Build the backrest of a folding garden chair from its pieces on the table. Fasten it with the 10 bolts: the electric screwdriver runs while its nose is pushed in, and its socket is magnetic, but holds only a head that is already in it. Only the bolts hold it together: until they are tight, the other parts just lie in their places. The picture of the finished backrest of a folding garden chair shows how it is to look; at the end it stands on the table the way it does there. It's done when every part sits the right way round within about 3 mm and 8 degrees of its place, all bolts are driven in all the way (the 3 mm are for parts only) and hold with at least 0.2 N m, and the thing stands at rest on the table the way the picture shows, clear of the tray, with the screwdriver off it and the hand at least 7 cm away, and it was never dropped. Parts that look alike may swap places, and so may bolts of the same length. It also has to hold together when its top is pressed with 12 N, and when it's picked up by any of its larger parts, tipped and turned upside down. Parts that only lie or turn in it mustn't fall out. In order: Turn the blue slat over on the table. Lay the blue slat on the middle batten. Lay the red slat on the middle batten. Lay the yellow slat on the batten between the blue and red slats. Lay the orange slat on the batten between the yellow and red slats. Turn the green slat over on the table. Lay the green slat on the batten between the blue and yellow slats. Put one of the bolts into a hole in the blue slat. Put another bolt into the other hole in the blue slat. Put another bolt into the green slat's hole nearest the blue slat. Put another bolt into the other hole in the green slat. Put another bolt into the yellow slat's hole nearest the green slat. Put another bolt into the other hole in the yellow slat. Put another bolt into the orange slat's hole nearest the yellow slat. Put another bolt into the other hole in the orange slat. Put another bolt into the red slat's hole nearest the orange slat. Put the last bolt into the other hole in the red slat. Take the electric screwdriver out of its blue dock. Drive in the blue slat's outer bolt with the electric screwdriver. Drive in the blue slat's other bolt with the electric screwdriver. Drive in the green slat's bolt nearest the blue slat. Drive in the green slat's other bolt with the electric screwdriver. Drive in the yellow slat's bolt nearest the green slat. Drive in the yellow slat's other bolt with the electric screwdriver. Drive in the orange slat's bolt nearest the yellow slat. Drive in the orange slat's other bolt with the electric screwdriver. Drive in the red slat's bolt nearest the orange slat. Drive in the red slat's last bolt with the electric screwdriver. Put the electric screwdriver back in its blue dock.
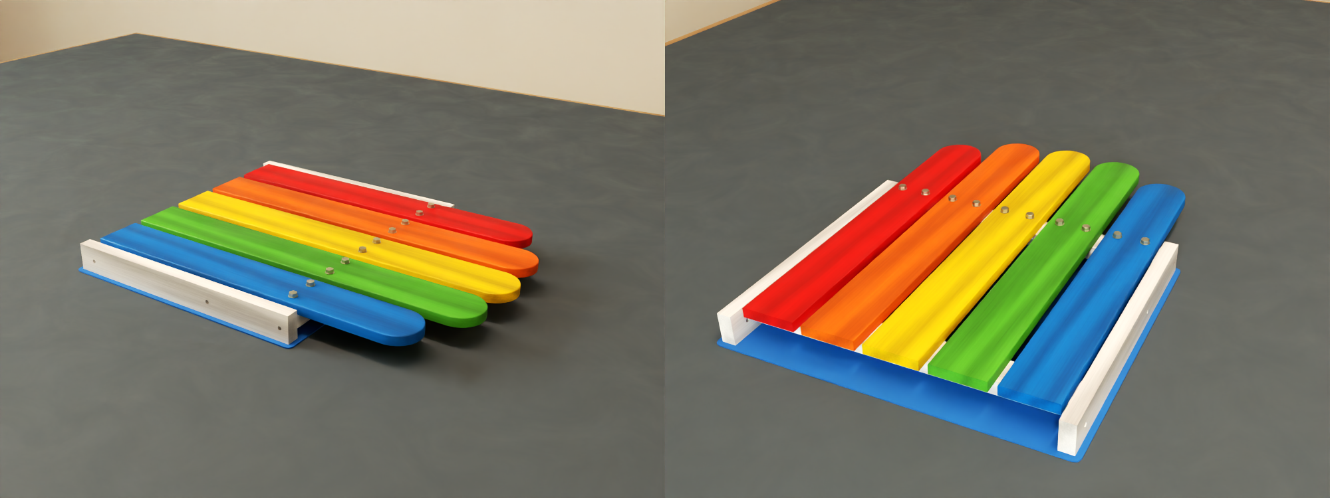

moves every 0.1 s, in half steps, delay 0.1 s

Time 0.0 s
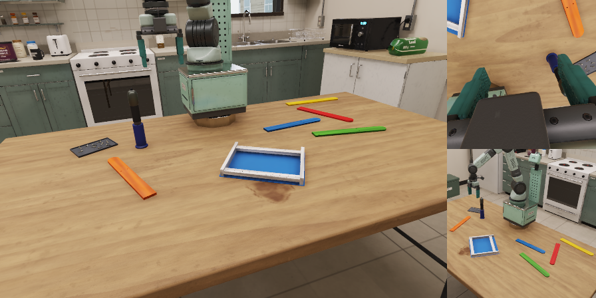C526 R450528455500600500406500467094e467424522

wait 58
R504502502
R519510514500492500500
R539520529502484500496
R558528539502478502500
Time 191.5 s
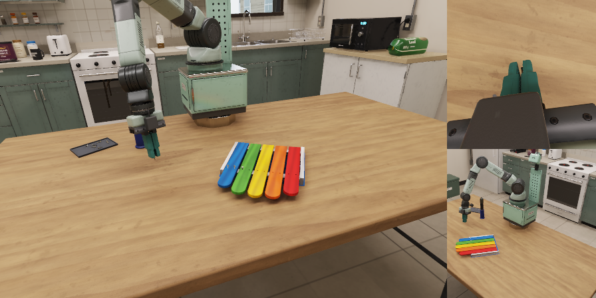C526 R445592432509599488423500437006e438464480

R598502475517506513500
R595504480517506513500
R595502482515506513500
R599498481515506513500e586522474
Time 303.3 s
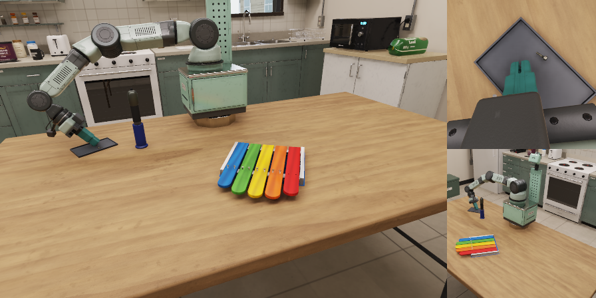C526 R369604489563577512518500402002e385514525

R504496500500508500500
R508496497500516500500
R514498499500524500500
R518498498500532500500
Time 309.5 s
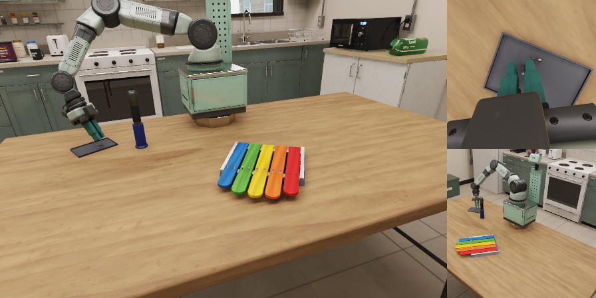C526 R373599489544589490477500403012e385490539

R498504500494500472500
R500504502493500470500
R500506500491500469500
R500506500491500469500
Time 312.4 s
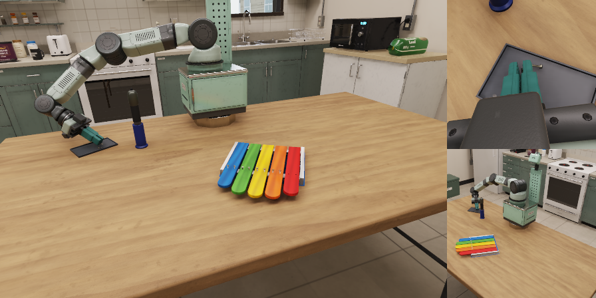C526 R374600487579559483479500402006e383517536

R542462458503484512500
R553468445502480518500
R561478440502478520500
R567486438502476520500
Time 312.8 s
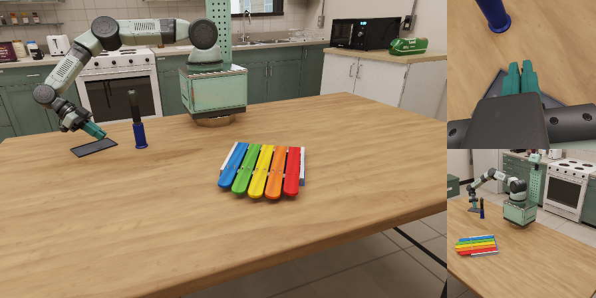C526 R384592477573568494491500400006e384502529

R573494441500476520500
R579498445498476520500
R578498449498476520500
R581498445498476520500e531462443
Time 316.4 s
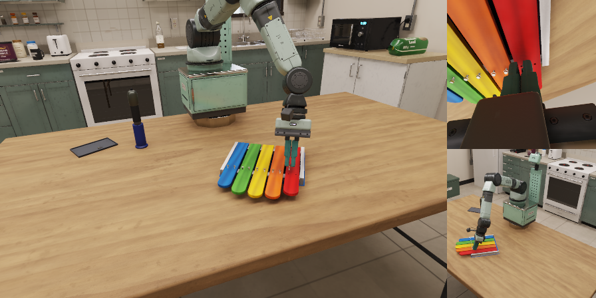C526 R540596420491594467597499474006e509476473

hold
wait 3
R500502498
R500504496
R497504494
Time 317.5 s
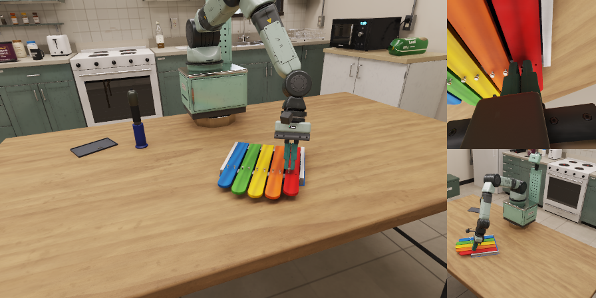C526 R539597418491594467596500474006e509477472

R500506502
hold
R500504500
hold
R500500500
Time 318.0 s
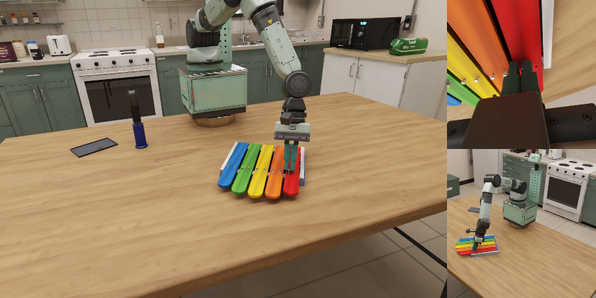C526 R539598419491594466596500474006e509478473

hold
hold
hold
hold
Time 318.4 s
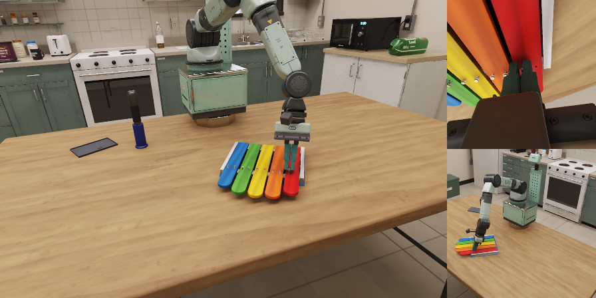C526 R539598419491594467596499474006e509478473

hold
hold
hold
hold
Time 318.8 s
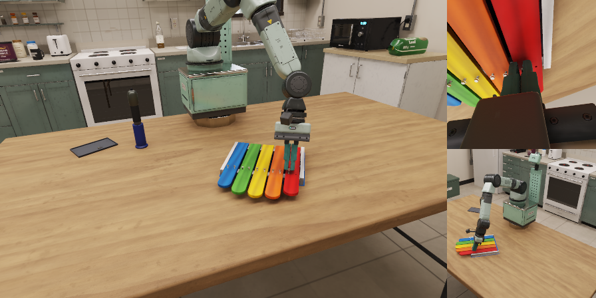C526 R539598419491594467596499474006e509478473

R498502498
hold
R498502498
R498502498
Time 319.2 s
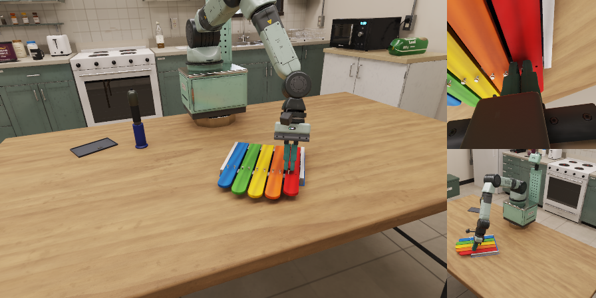C526 R539598418491594467596499474006e509478472

hold
R498500498
R498502498
R498502498500500502500
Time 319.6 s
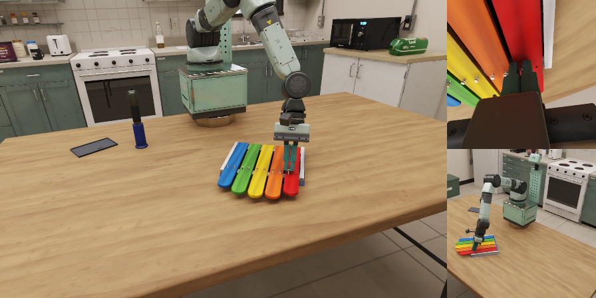C526 R539598418492594467597499474006e508478472

R498502496
R498504496
hold
hold
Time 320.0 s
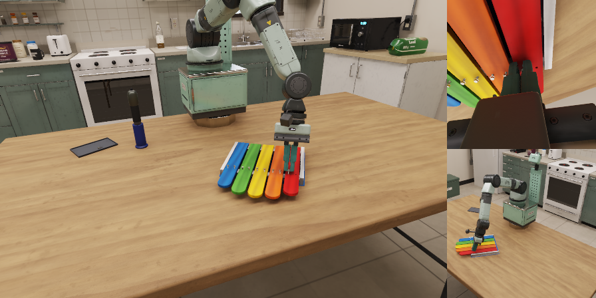C526 R539599418491594467597500474006e508479472

hold
hold
hold
hold
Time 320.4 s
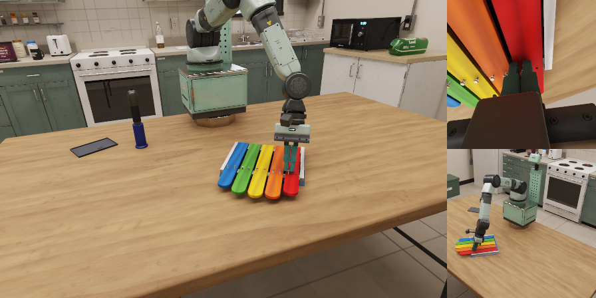C526 R539599418491594467597500474006e508479472

hold
hold
hold
hold
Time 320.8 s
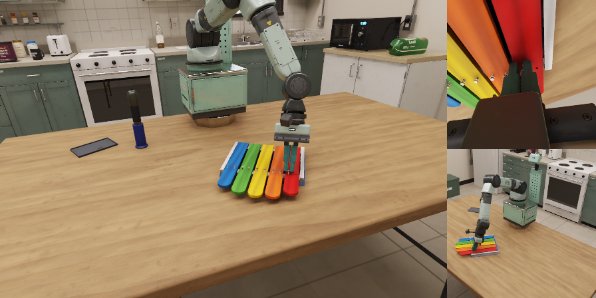C526 R539599418491594467597500474006e508479472

hold
hold
hold
hold
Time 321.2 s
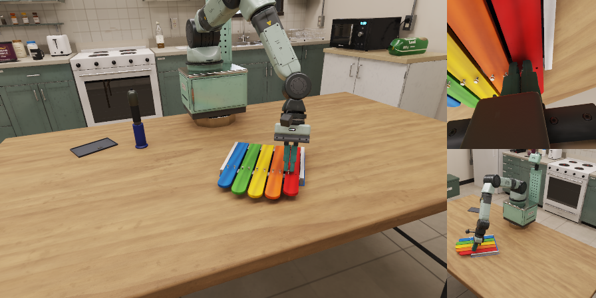C526 R539599418491594467597500474006e508479472

hold
hold
hold
hold
hold
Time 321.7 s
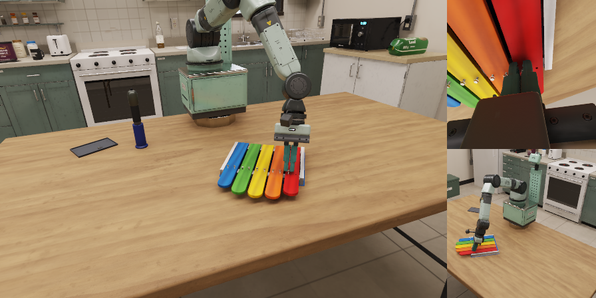C526 R539599418491594467597500474006e508479472

hold
hold
hold
hold
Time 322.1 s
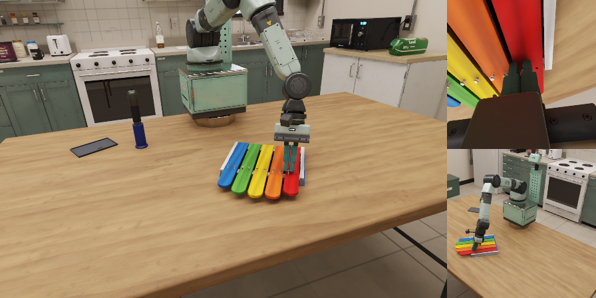C526 R539599418491594467597500474006e508479472

hold
hold
hold
hold
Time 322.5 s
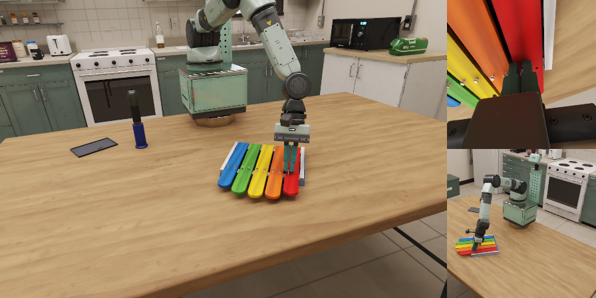C526 R539599418491594467597500474006e508479472

hold
hold
hold
hold
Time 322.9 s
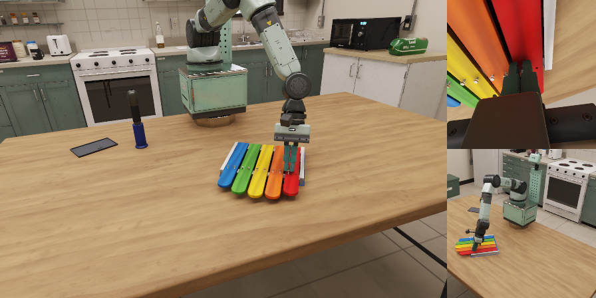C526 R539599418491594467597500474006e508479472

hold
hold
hold
hold
hold
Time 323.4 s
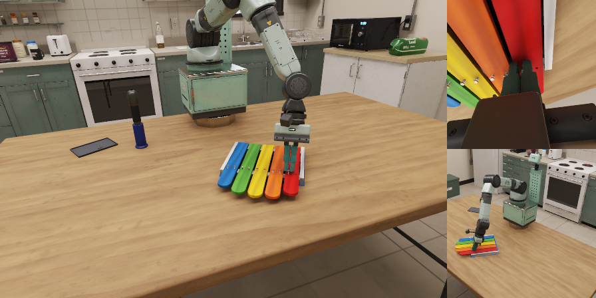C526 R539599418491594467597500474006e508479472

hold
hold
hold
R498502496500500500514
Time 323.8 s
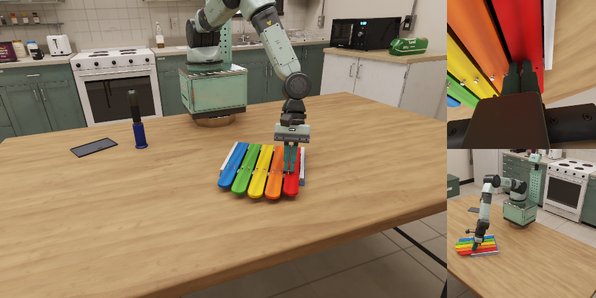C526 R539599418491594467597500474006e508479472

R498502496500500500505
hold
hold
hold
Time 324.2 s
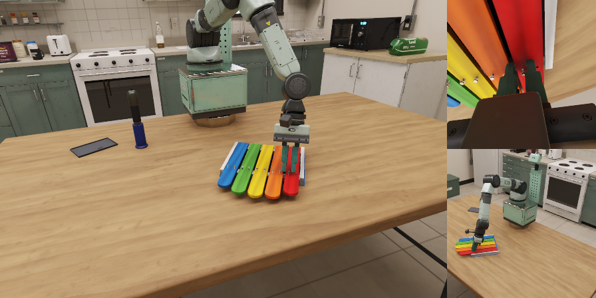C526 R539599418491594467597500474011e508479472

R498494500
R496484500500504500500
R490476495500510500500
R483476489502516500500
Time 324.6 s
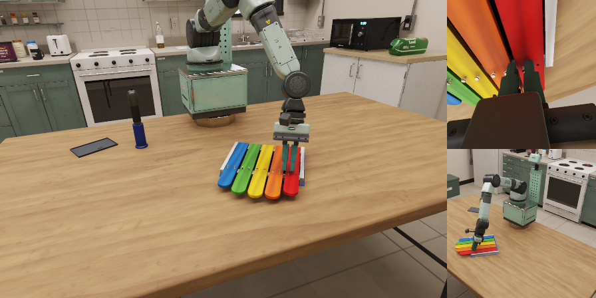C526 R538597418491594467596500472011e507477472

R472482482504524500500
R464488475504530498500
R460492473502534498500
R458492476502536498500
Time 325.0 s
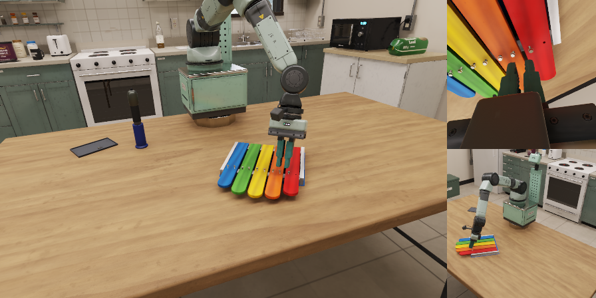C526 R531593413486595472589500454011e502477470

R456492478504536498500
R454494476504538498500
R456496478504536498500
R458498482504536498500
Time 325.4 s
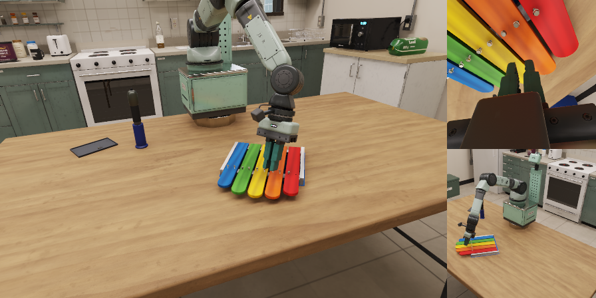C526 R521591408480596479572500431011e497479467

R458500484502536496500
R456500484502536496503
R454502482502536498500
R458504482502536498497
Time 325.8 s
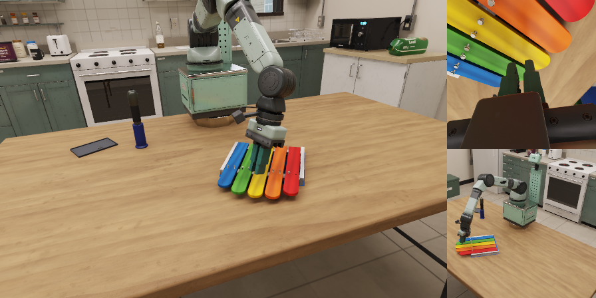C526 R511591404478597488547500412014e492482465

R454504484502536496500
R455500486502536496500
R457500488502536496500
R455502488502536496500
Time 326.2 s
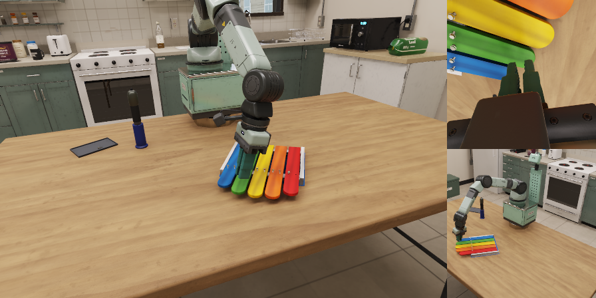C526 R502592401478597495524500403010e487486463

R455502488500536496500
R455500488500536496500
R455502488500536496500
R457502490500536496500
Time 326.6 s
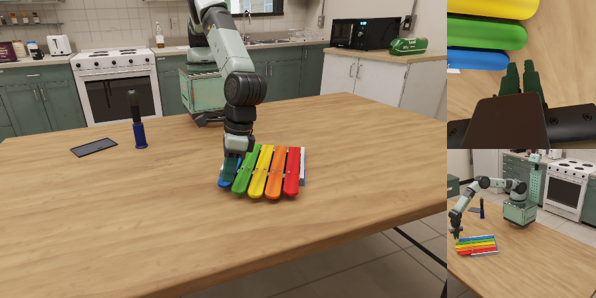C526 R492592398481598500497500400010e481489461

R459500492500536496500
R457498494500536496500
R455498494498536496500
R458498498498536496503
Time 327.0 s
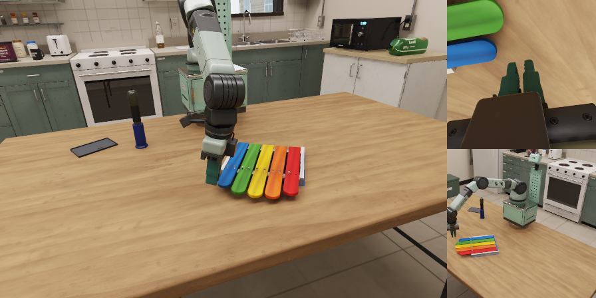C526 R482592396485599505469500405010e475490461

R458498498498536496500
R456500498498536496500
R456500498498536496496
R458500500498536496500
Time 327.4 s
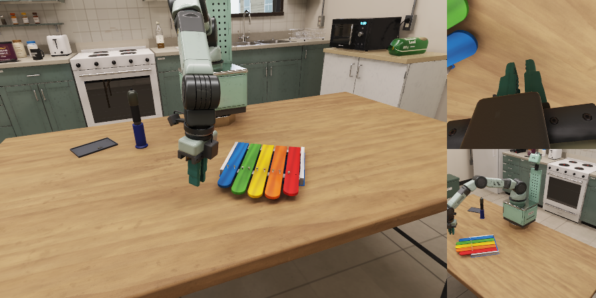C526 R473592396489599507444500417013e469490461

R456500500498536496500
R458502498498534496500
R458502498498536498500
R460500500498536498500
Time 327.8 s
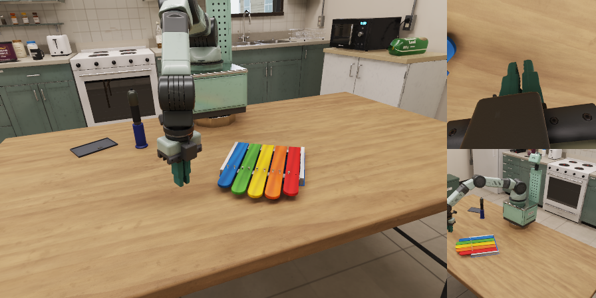C526 R462592395494600507421500438008e464491461

R462498499496536498500
R462498501496536498500
R460500506496536498500
R459500508496536498500
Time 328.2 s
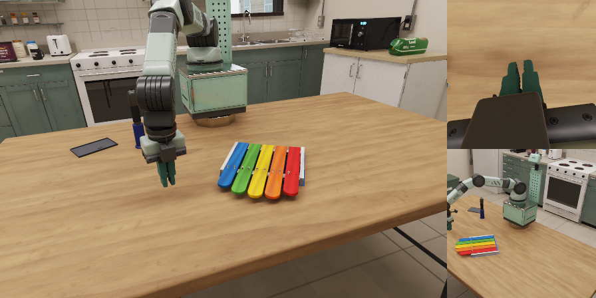C526 R455592396497600506409500459008e459490462

R461500508496536498500
R459500508496536498500
R461500509496536498500
R463500509496534500500
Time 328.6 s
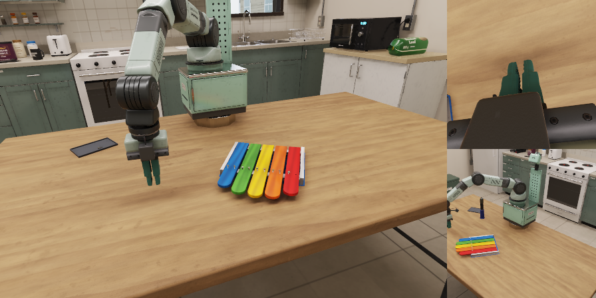C526 R446592398500600503401500486008e454488464

R463500511496536500500
R463498513496536500500
R463498513496536500500
R463500513496534500500
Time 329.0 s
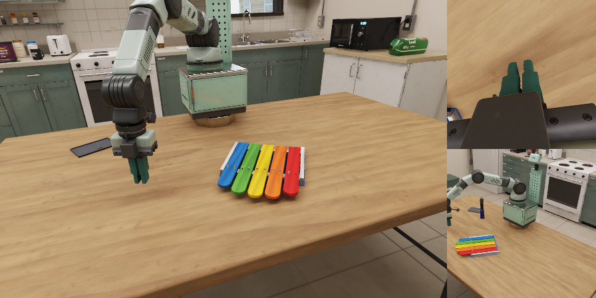C526 R437592400500600500401500514008e451485465

R463500515496534500500
R463498515496536502500e483486510
R465498515496538502500
R467500517496536502500
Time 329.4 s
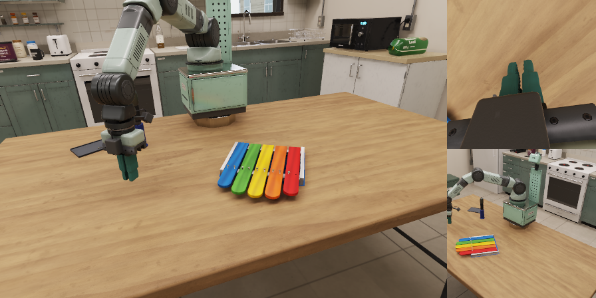C526 R429592403499600497408500540008e448482467

R467500517496536502500
R465500515496536502500
R465500515496536502500
R467500517496536502500
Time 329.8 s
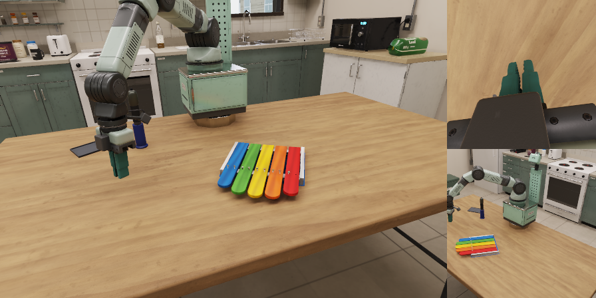C526 R421592407495600495425500567008e447480468

R467498517498536502500
R468500519498536504500
R470500521498536504500
R470498523498536504500
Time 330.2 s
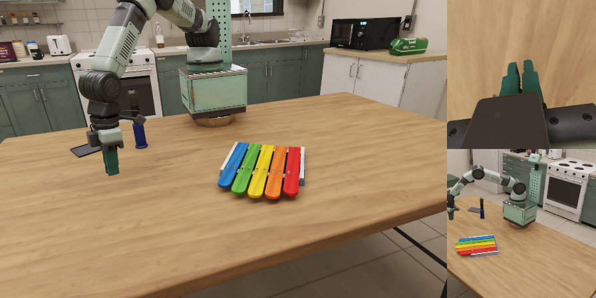C526 R415592411492600495444500583008e447478469

R470500523498536504500
R472500525498536504500
R470500525498536504500
R470500523498534504500
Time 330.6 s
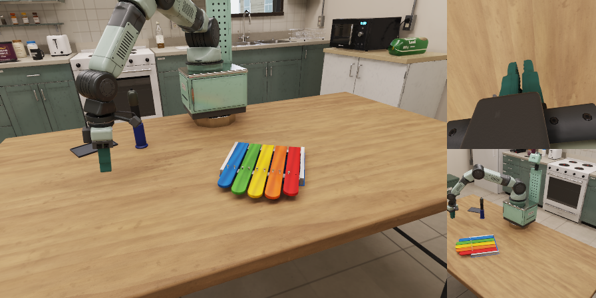C526 R408591416488599496469500595008e448477469

R470500525498536504500
R472500525500536504500
R474500526500536504500
R474502526500534504500
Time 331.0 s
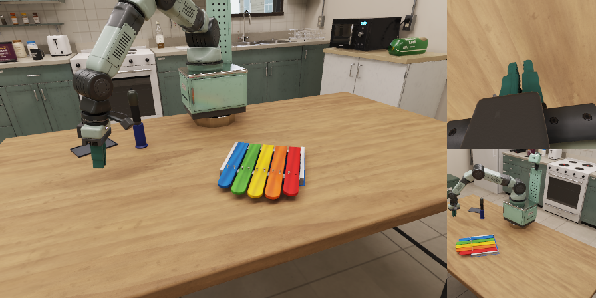C526 R402592422484599499496500600008e449478468

R472500529500536504500
R474500526501536506500
R476502528503536506500
R479504530502536504500
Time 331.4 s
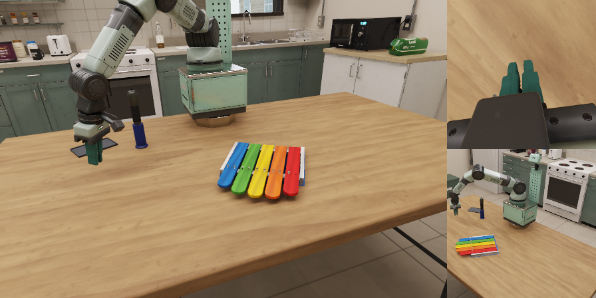C526 R396592428481598504524500597008e450479467

R477502532500536504500
R477500532502536504500
R479500534502536504500
R479500532502536504500
